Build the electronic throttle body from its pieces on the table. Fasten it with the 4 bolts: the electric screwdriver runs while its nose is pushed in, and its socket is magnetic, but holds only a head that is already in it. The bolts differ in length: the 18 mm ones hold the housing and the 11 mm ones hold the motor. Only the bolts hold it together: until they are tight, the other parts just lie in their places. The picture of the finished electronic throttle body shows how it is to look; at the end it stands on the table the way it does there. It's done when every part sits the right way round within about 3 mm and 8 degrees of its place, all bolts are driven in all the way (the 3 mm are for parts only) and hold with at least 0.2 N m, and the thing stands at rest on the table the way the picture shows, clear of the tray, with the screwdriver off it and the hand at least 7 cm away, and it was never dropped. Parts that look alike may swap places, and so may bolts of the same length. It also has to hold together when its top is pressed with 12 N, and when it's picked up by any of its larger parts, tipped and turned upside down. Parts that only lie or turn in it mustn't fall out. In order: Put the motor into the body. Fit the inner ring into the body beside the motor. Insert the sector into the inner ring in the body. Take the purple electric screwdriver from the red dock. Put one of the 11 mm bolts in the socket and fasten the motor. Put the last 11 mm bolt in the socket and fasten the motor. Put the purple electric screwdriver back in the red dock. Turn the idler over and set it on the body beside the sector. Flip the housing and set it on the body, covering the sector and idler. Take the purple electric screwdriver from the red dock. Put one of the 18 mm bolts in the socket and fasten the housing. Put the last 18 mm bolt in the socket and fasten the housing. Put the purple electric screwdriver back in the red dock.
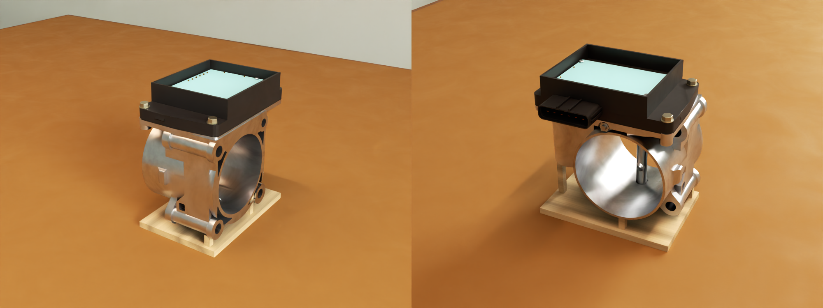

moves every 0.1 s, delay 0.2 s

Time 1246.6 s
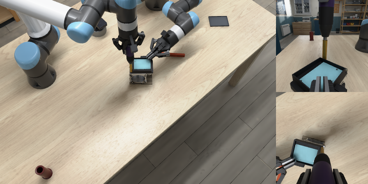C562 R491719417502600497404501470035 L513753433426524437435500576004

hold
hold
hold
hold
hold
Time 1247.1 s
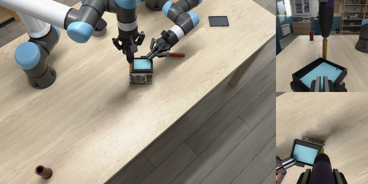C562 R491719417502600497404501470035 L513753433426524437435500576004

hold
L500503500
hold
L500502500
hold
hold
hold
hold
hold
hold
R499505501
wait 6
